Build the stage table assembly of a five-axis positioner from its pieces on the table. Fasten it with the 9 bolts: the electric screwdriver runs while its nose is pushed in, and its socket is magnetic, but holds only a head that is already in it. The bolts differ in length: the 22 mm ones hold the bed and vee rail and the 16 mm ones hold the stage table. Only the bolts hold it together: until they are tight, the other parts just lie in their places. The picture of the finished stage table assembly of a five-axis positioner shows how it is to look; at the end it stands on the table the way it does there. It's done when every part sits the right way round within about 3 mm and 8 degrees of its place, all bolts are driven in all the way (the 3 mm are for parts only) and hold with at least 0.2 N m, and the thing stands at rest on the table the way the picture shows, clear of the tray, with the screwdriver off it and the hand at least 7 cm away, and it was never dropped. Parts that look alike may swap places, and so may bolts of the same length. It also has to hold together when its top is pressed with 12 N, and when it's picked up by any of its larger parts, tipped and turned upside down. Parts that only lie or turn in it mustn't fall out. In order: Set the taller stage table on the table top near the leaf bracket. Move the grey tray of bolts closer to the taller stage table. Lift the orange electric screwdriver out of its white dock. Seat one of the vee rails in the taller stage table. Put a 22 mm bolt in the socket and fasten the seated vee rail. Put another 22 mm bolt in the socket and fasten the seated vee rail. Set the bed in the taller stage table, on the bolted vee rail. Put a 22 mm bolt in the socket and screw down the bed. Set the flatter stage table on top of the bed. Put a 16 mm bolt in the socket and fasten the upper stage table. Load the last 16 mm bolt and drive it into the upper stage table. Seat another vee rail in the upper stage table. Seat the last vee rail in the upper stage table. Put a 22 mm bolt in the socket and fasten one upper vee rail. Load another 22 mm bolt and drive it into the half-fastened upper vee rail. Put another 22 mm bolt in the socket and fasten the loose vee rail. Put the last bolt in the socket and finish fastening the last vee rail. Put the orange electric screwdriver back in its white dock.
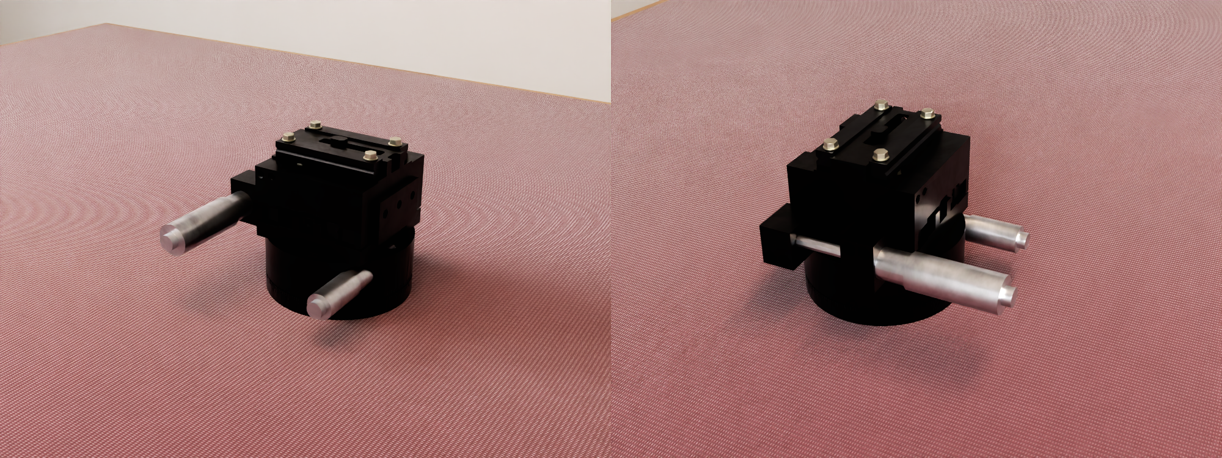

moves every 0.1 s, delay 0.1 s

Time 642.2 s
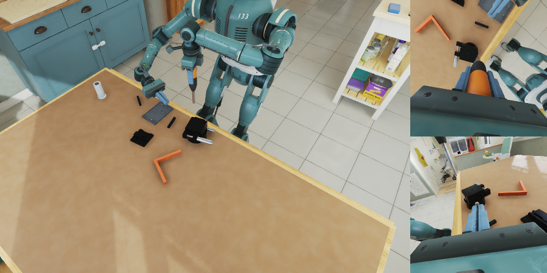C551 R457729487567514428427499432003e439710598 L482685477502600500530499596035e552644455

R513491491491501491500 L455497514500500501500
R511495491496500495500 L463498511
R508496493499500498500 L473501507
R506498495 L483503503
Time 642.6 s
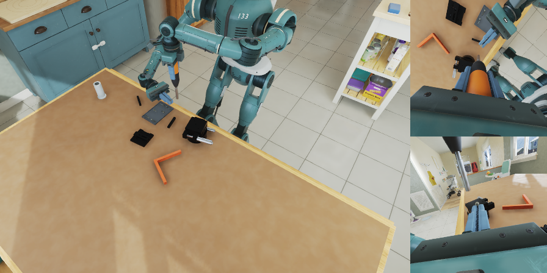C551 R461727484568502427427500432003e443714596 L467685482502600500529499596035e540644463

R504499497 L493504501
L499504500
L500503499
L500502500500499500500
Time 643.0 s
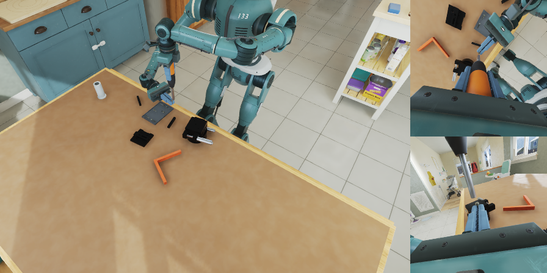C551 R462726483568502426426500432003e444715595 L464687482501600500530500596035e536644465

R500500500
hold
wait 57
L499499500
L497499501
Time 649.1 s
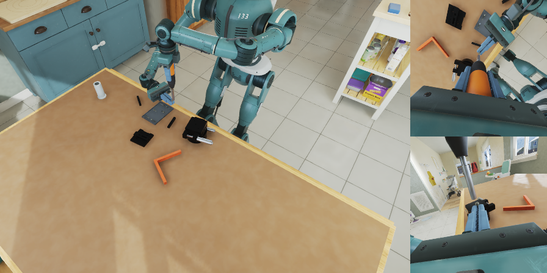C551 R462726483568502426426500432003e444715595 L463687483501600500529500596035e536645465

L495499502
L495500503
R500499500 L496501502
hold
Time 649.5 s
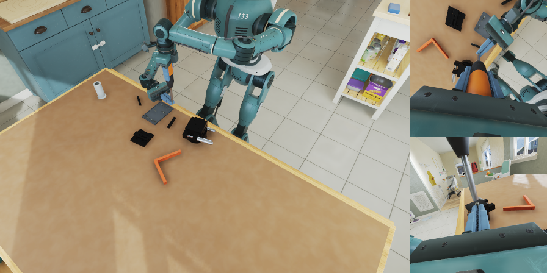C551 R462726483568502426426500432003e444715595 L462688483501600500529500596035e535645467

L500500500
L500501500
L500502500
L500501500
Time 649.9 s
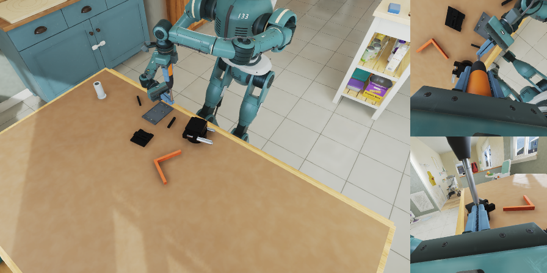C551 R462726483568502426426500432003e444715595 L461689483501600500529500596035e534645467

L501500500500494500500
L501500500500479500500
L501500500500466500500
L501500501500462500500
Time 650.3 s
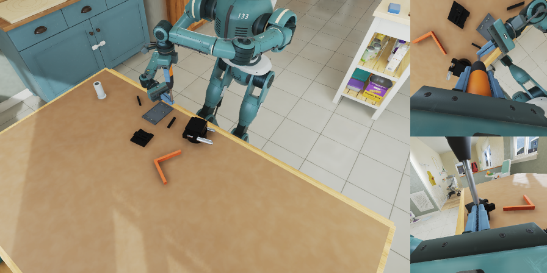C551 R463726483568502426426500432003e444715595 L461689483501600500508499600035e534646467

L500500501500461500500
L499499501500461500500
L499498500500461499500
L499498500500461500500
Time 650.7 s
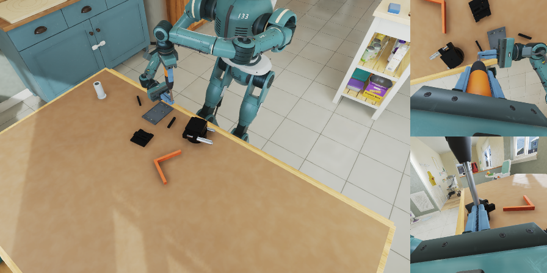C551 R462726483568502426426500432002e444715595 L461689483501600501451500587035e534645467

L500498500500461500500
L501498499500461501500
L501499500500468501500
L500499500500487500500
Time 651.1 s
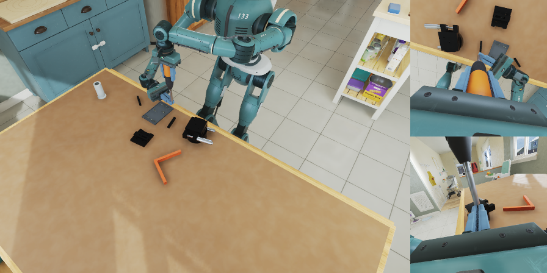C551 R462726483568502426426500432003e444715595 L461689483500600501411499547035e534644467

L499500500500501500500
L499500500500504500500
L500499500
hold
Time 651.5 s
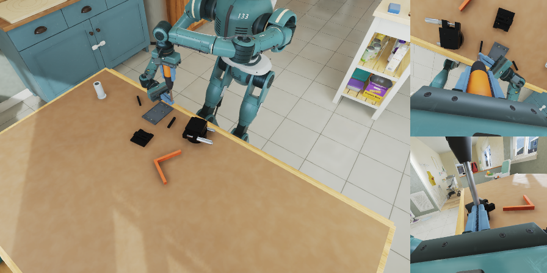C551 R462726483568502426426500432003e444715595 L461690483500600501410500544035e534644467

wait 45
R500500500500500500514
R500500500500500500510
hold
hold
hold
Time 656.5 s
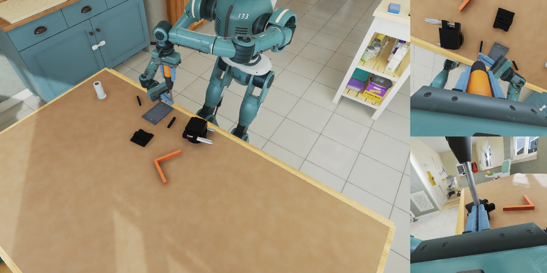C551 R462726483568502426426500432003e444715595 L461690483500600501410500544035e534644467

hold
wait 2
R500500501
R495500507
R489499512
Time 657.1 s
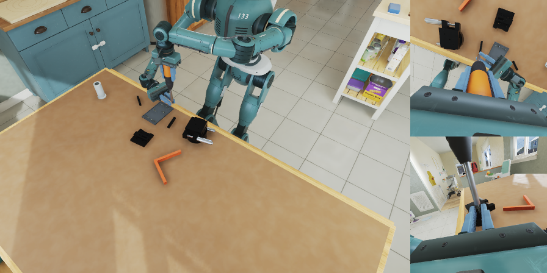C551 R462726484568502426426500432013e443714596 L461690483500600501410500544035e534644467

R487499513
R489499511 L501499500
R492500509 L504499498500504500500
R495500506 L507499495500510500500
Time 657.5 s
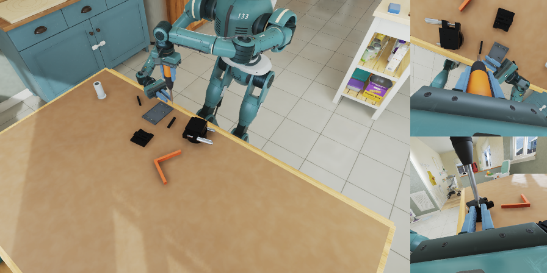C551 R457726488568502426426500432013e442713599 L461690483500600501410500545035e535644467

R497499504 L513501490500519500500
R497499502 L518504485500526500500
L522507483500531500500
L525509482500535500500
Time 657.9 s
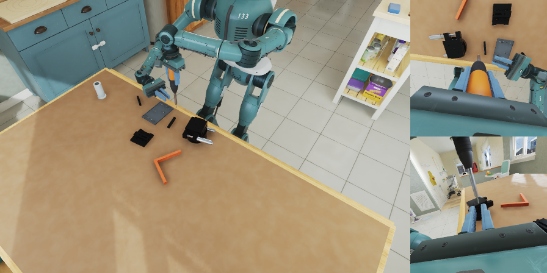C551 R456726490568502426426500432013e442713600 L469692477500600501434500575035e542646460

L526509481500536500500
L526509481500536499500
L525509481500536499500
L524509482500535500500
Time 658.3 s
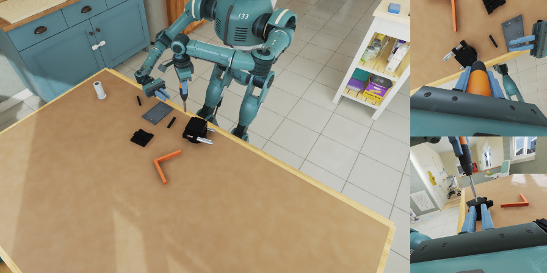C551 R456726490568502426426500432013e442713600 L479696470501600500476500597035e551649455

L521507485500530500500
L517505488500524500500
L511503491500517500500
L507502494500512499500
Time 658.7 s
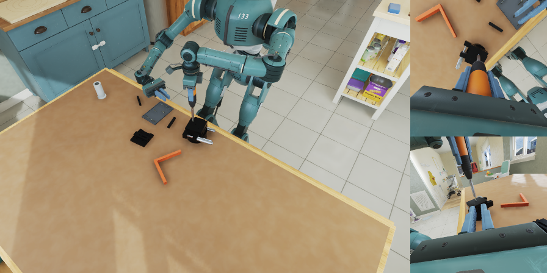C551 R456726490568502426426500432013e442713600 L487699464500600500517500599035e561652450

L505501496500508499500
L504501497500505500500
L502500498500503500500
L501499499
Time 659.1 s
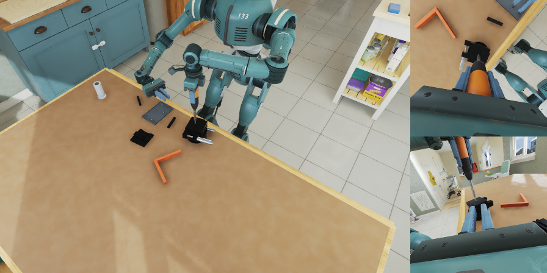C551 R456726490568502426426500432013e442713600 L489700462501600500528500596035e563652449

L500499500500501500500
hold
hold
hold
hold
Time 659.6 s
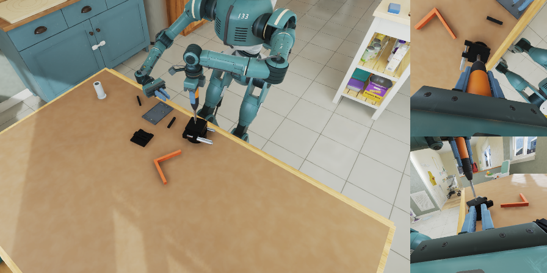C551 R456726490568502426426500432013e442713600 L489700462501600500529500596035e564653449

hold
hold
hold
hold
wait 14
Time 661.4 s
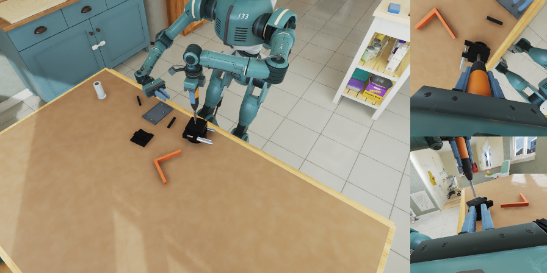C551 R456726490568502426426500432013e442713600 L489700462501600500529500596035e564653449

hold
hold
hold
hold
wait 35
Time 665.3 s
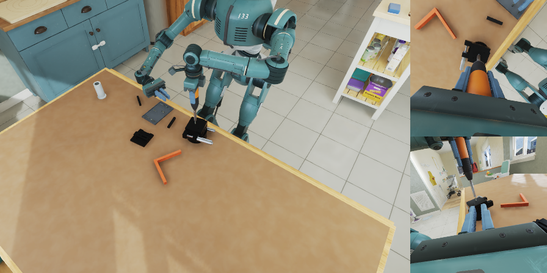C551 R456726490568502426426500432013e442713600 L489700462501600500529500596035e564653449

hold
hold
hold
hold
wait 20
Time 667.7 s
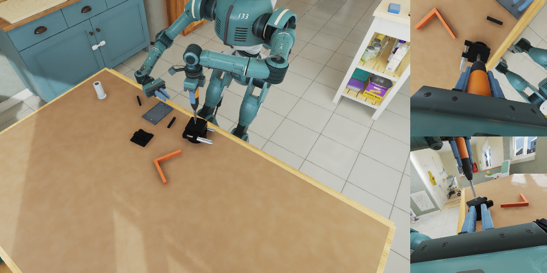C551 R456726490568502426426500432013e442713600 L489700462501600500529500596035e564653449

hold
hold
hold
hold
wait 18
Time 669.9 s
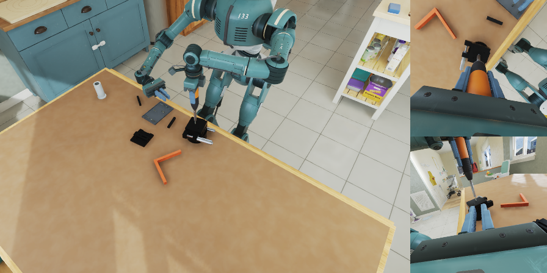C551 R456726490568502426426500432013e442713600 L489700462501600500529500596035e564653449

hold
hold
hold
hold
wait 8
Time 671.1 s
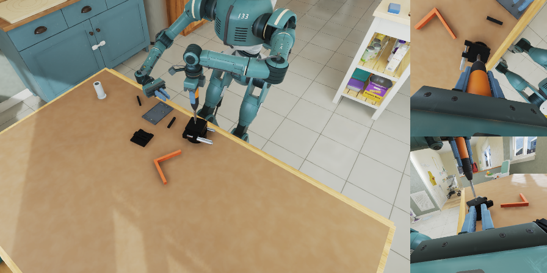C551 R456726490568502426426500432013e442713600 L489700462501600500529500596035e564653449

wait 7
L501500500
L501501500
L501502501
L500501501
L500502500
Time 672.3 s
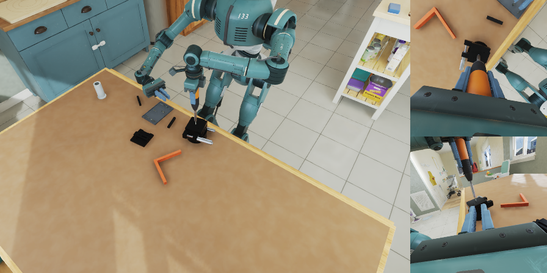C551 R456726490568502426426500432013e442713600 L490701462501600500529500596035e564653449

L500502500
L500503500
L500503500
L500504500
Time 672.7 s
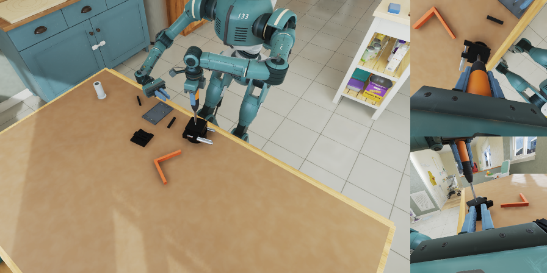C551 R456726490568502426426500432013e442713600 L490703462501600500529500596035e564654449

L500504500
L501504501
L501504501
L500504500
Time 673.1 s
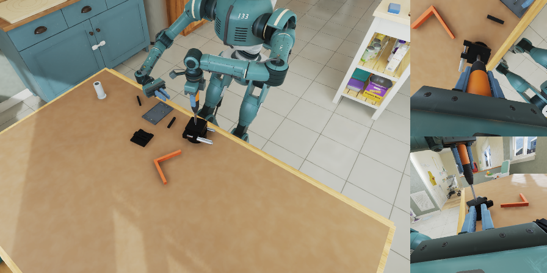C551 R456726490568502426426500432013e442713600 L490705462501600500529500596035e564655449

L500503500
L500499500
hold
hold
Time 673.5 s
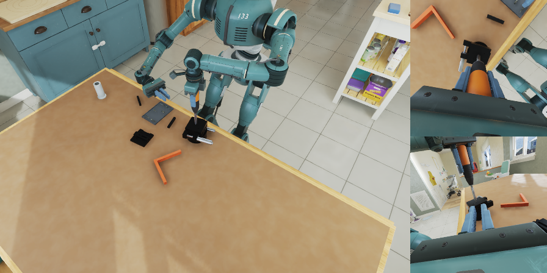C551 R456726490568502426426500432013e442713600 L490705462501600500529500596035e564655449

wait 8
L500501500
L500503500
L500505500
L500505500
L499504499
L500505499
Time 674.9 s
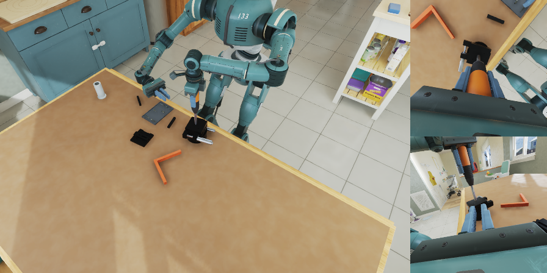C551 R456726490568502426426500432013e442713600 L490706462501600500529500596035e564655449

hold
hold
L501505500
hold
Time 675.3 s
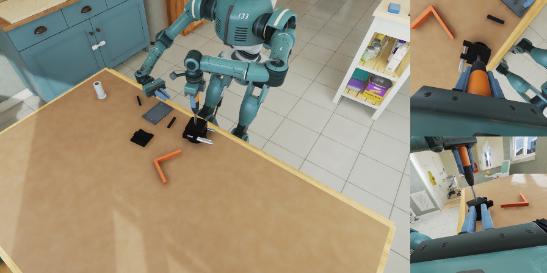C551 R456726490568502426426500432013e442713600 L490706462501600500529500596035e564656449

L500505500
L500505500
L500505500
L500505500
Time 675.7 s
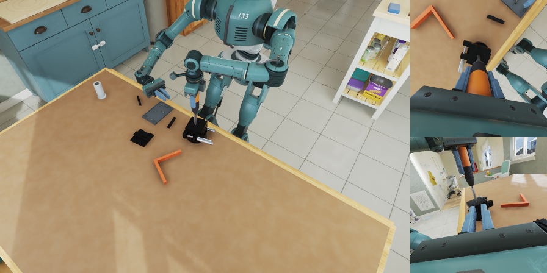C551 R456726490568502426426500432013e442713600 L490707462501600500529500596035e564656449

L500506499
hold
hold
hold
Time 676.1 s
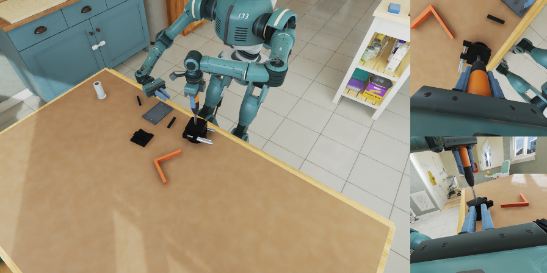C551 R456726490568502426426500432013e442713600 L490707462501600500529500596035e564656449

hold
hold
L500505500
L500506500
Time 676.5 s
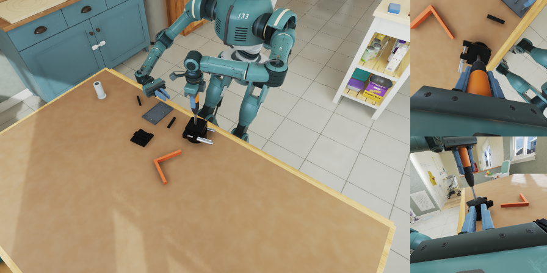C551 R456726490568502426426500432013e442713600 L490707462501600500529500596035e564656449

hold
hold
hold
hold
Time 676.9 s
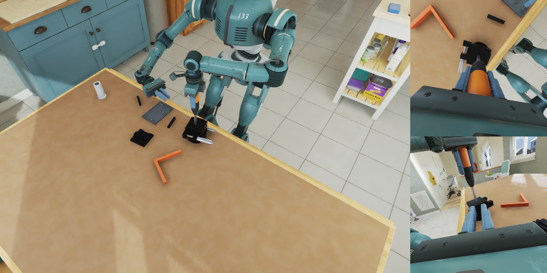C551 R456726490568502426426500432013e442713600 L490707462501600500529500596035e564656449

hold
L501506500
hold
hold
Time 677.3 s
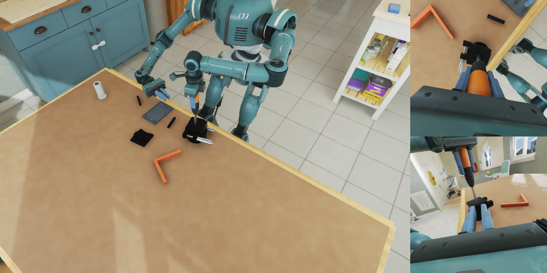C551 R456726490568502426426500432013e442713600 L490708462501600500529500596035e564656449

hold
hold
L500506499
hold
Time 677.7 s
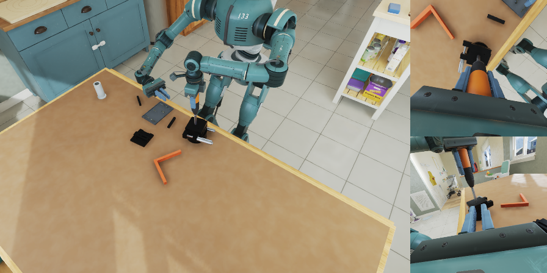C551 R456726490568502426426500432013e442713600 L490708462501600500529500596035e564656449

hold
hold
L500506500
hold
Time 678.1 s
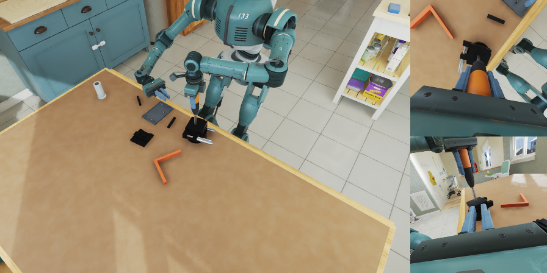C551 R456726490568502426426500432013e442713600 L490708462501600500529500596035e564656449

hold
hold
L501506500
hold
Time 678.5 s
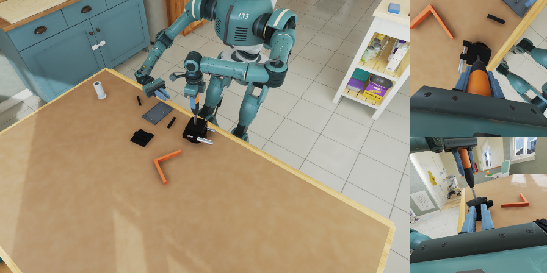C551 R456726490568502426426500432013e442713600 L490708462501600500529500596035e564656449

hold
hold
L500506499
hold
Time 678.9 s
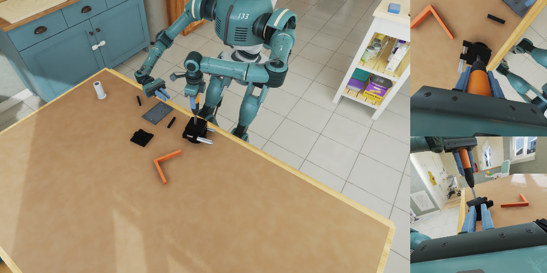C551 R456726490568502426426500432013e442713600 L490708462501600500529500596035e564657449

hold
hold
L501506500
hold
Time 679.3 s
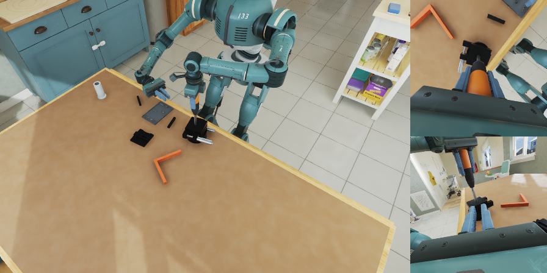C551 R456726490568502426426500432013e442713600 L490708462501600500528500596035e564657449

hold
hold
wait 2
Le499527501
hold
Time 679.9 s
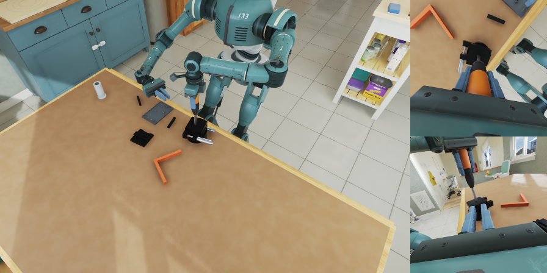C551 R456726490568502426426500432013e442713600 L490708462501600500529500596035e564657449

hold
hold
hold
hold
